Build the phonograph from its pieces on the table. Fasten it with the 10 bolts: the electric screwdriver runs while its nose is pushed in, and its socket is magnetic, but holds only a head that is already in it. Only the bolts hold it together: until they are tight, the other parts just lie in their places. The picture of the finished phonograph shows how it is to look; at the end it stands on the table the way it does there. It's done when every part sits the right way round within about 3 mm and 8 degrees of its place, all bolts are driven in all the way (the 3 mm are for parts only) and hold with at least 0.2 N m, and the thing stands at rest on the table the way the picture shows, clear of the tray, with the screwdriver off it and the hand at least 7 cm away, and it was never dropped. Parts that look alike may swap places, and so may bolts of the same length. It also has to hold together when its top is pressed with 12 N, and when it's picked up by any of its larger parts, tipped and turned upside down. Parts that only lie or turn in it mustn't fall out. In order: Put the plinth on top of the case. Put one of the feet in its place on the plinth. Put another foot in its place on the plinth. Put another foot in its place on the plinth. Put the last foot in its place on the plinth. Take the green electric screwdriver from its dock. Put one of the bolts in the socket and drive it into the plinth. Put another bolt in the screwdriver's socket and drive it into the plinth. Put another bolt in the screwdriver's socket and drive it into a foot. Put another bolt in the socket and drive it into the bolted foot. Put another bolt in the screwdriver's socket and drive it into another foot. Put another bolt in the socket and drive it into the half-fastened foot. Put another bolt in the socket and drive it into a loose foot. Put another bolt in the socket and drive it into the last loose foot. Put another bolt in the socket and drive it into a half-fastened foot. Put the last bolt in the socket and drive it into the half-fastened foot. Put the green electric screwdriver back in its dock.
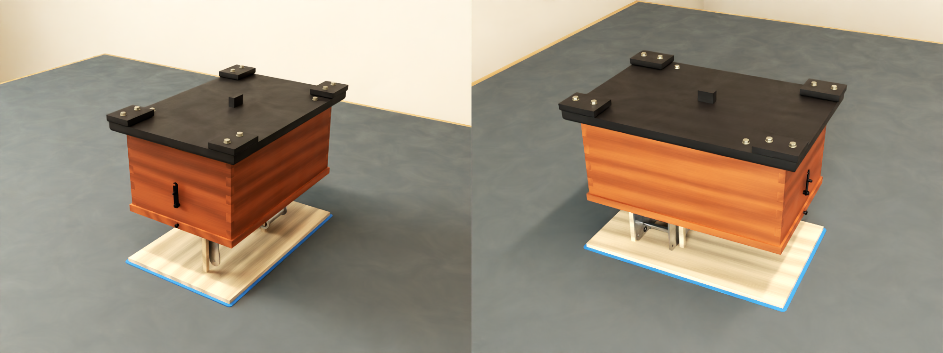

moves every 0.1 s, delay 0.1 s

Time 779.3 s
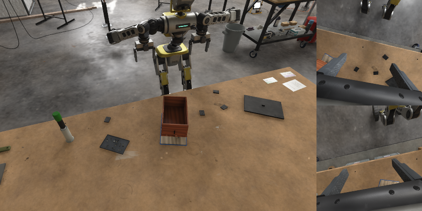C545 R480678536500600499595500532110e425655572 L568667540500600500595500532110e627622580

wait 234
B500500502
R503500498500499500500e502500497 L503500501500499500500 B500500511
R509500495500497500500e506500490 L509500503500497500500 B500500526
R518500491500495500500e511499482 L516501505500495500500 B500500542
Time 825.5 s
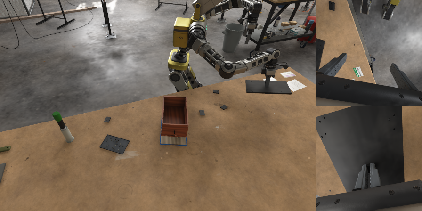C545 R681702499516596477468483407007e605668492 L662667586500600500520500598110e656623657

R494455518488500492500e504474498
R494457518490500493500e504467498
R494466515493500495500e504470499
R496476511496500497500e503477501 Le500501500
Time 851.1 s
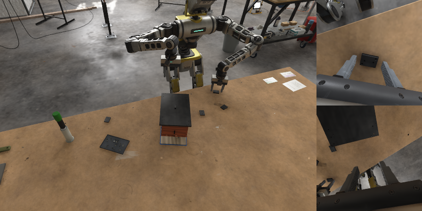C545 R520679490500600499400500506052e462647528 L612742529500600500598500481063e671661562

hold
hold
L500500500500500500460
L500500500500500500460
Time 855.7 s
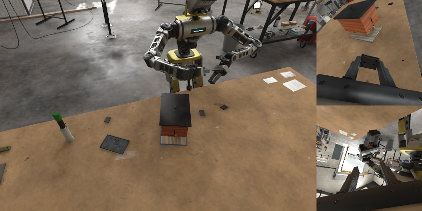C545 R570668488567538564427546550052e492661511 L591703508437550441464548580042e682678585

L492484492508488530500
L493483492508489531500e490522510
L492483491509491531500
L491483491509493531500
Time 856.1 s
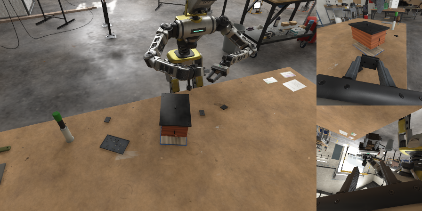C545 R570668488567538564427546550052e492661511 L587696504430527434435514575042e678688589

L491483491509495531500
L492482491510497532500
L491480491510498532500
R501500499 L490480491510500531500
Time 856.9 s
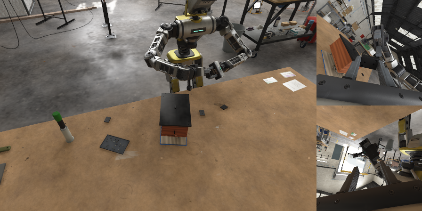C545 R570668488567538564427546550052e492661511 L579679496429478433460434564042e669695584

L490480493507506523500
L494486495505505516500
R501500501 L498493497502503509500
hold
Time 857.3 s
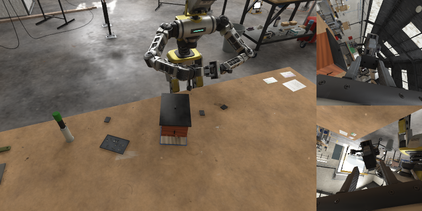C545 R570668488567538564427546550052e492661511 L575671493432464436488420558042e667690575

R500500500
L500500500
hold
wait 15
R501501501500500499500
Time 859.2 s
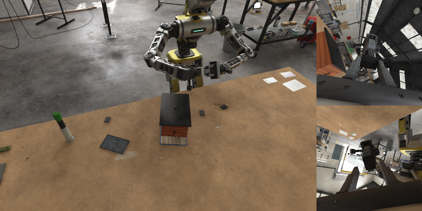C545 R570668488567538564427546550052e492661511 L575671493432463436489420559042e667690575

R504503505
R508505508499500499500
R509505509
R509505509
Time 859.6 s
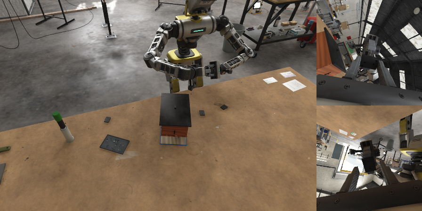C545 R573670491568537563427548549052e491662511 L575671493432463436489420559042e667690575

R508504508
R506503506
R503502503
hold
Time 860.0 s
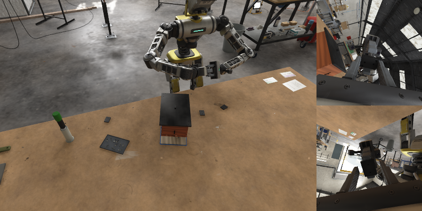C545 R576671494568538563427548549052e491664512 L575671493432463436489420559042e667690575

hold
R500500500500500500460
R500500500500500500460
R500500500500500500460
R500500500500499500469
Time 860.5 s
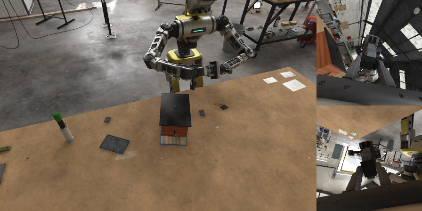C545 R576672494568538563427548549031e491664512 L575671493432463436489420559042e667690575

hold
hold
hold
hold
hold
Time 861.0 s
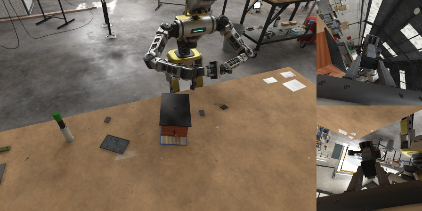C545 R576672494567538564427548549030e491664512 L575671493433463436489420559042e667690575

hold
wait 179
L500500500500500501517
hold
hold
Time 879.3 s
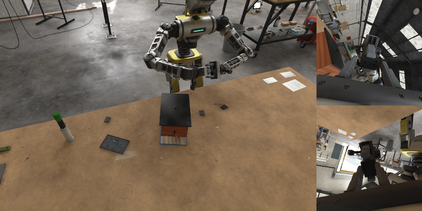C545 R576672494567538564427548549030e491664512 L575671493433462436489420559059e667690575

hold
R499499499 L501501501
R494496494 L507504506
R488495488498500501500 L513509510501500499500
R481502482492500506500 L517516512503500495500
R476510479485499511500 L517522509504500489500
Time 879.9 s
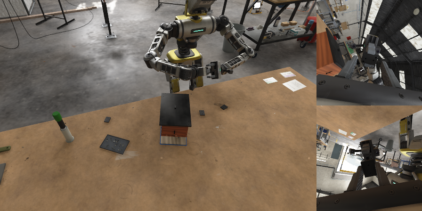C545 R573670491567539563427548548030e492662511 L578673495433463436489419558059e670689577

R476514479480498515500 L514526501507501481500
R478516481477497518500 L511529493510501473504
R480515482476496520500 L515529490506500470500
R481515483476496520500 L519527491500500469500
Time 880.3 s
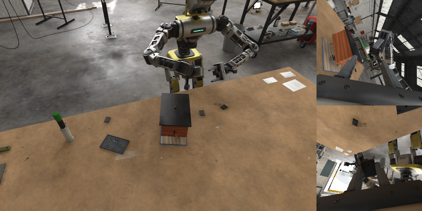C545 R563676482554568550416542533030e491655511 L585684495426490434466420550063e677683582

R481515483477496519500 L521522493496501468500
R479514482477496520500 L521517496494502468500
R476515480478495520500 L524515499494503468500
R475517479479495519500 L528515500494505469500
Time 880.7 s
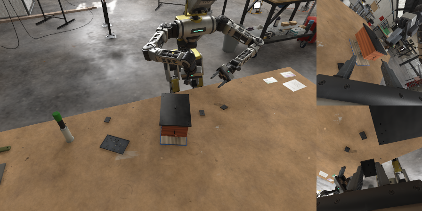C545 R554682474526593524404523516030e490648511 L593694492428522434434447554063e682671580

R480521482484497515500 L529512501494507469500
R486523488490498510500 L529509501494508469500
R493521494495499505500 L532508505495510470500
R498516498 L536506507496512470500
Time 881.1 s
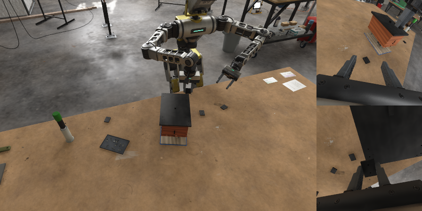C545 R545691467503600501400503507030e488648511 L606699493439547437424488564063e686654580

R501508500 L534504509497513470500
L531502510498515471500
R500500500 L534499514499516472500
L539497517500518473500
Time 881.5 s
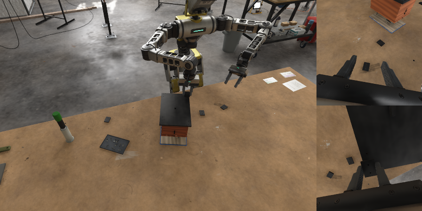C545 R545695466502600499400502507030e488649511 L621701496453569444441522578063e688644583

L538495518501519474500
L535494517502520475500
L534491520503521477500
L536488524504522479500
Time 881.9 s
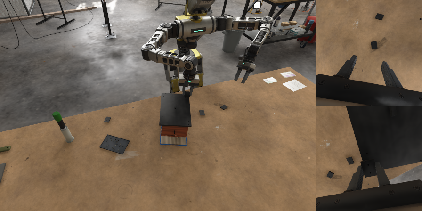C545 R545695466502600500400502507030e488650511 L637699504469584456478539590063e690639589

L534486527506523481500e503488516
L532485528507524482500
R500501500 L529484529507525483500
L528483531508526485500
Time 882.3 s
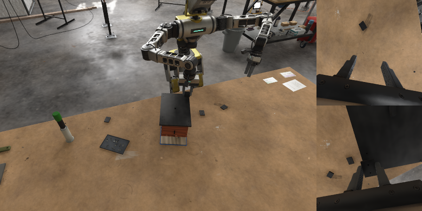C545 R545695466502600500400502507030e488650511 L652693516483594471521532592063e692634597

L528481533509526487500
L528480534510525489500
L524482532510525492500
L519484528510524494500
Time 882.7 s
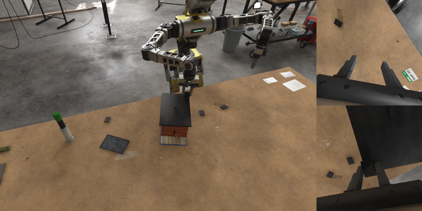C545 R545695466502600500400502507030e488650511 L664685530495599488560513579063e693633605

L514487522508518495500
L510491515505511497500
L505496508502505499500
hold
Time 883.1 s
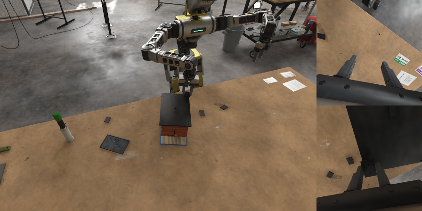C545 R545695466502600500400502507030e488650511 L671679540500600500580501561063e693633609

hold
L500500499
hold
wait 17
R500503501
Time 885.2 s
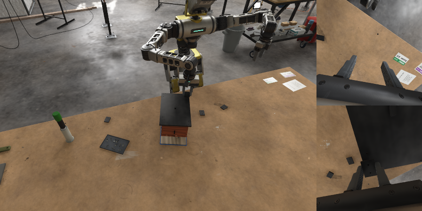C545 R545695466502600500400502507030e488650511 L672679541500600500580500560063e693633609

R500505501
R500505501
R500504500
R500504500
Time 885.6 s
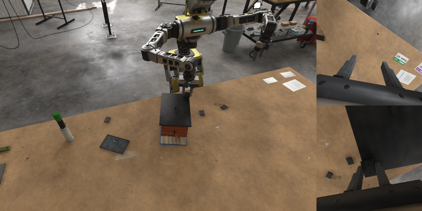C545 R545697467502600500400502507030e487650511 L672679541500600500580500560063e693633609

R500504500
hold
hold
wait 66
R500501500500500500515
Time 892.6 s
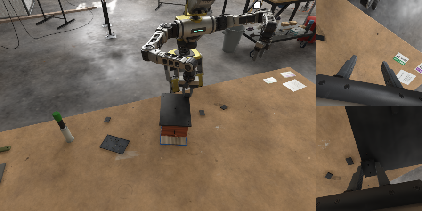C545 R545698467502600500400502507030e487651511 L672679541500600500580500560063e693633609

R500501500500500500513
hold
hold
R500499500
R500491501
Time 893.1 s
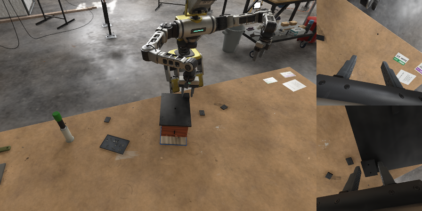C545 R545698467502600500400502507043e488651511 L672679541500600500580500560063e693633609

R503483501500498500520
R515482503500491500500e511489496
R528486506500482500500
R535494507500475500500
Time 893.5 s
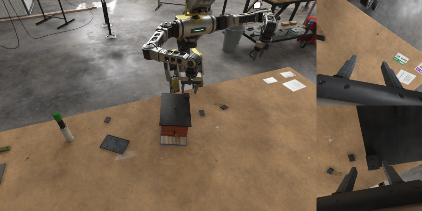C545 R549692468502600500400502497063e490648511 L671679541500600500580500560063e693632609

R535502507500471500500
R529507506499469500500
R522512505499468500500
R518516504500469500500
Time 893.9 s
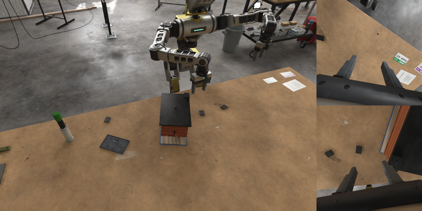C545 R563693471501600500411501454063e500647508 L672679541500600500580500560063e693632609

R516520503500469500500
R514524503499468500500
R513528503499468500500
R511533504500469500500
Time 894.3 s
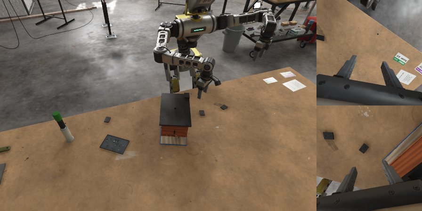C545 R570702472500600500443500418063e506651507 L672679541500600500580500560063e693632609

R511537504500469500500
R511541504500471500500
R510542503500475500500
R507540502500482499500
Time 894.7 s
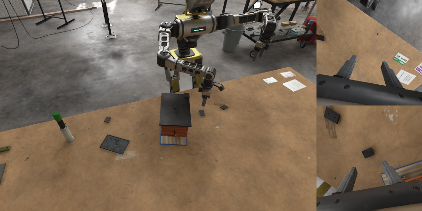C545 R575719474500600500484500401063e510658507 L672679541500600500580500560063e693632609

R504535501500489499500
R501526500
R500518499
R500509500
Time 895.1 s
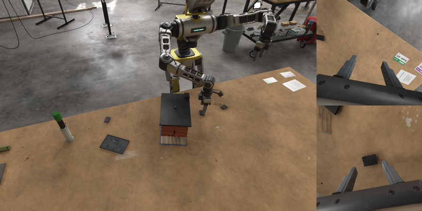C545 R576733474500600500498500400063e514665508 L672679541500600500580500560063e693632609

R500502500
hold
hold
R500500500
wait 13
R500501500
R500507499500499500500
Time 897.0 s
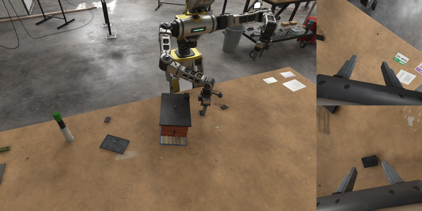C545 R576734474500600500498500400063e514666508 L672679541500600500580500560063e693632609

R500514499
R500516499
R500514500
R500512500
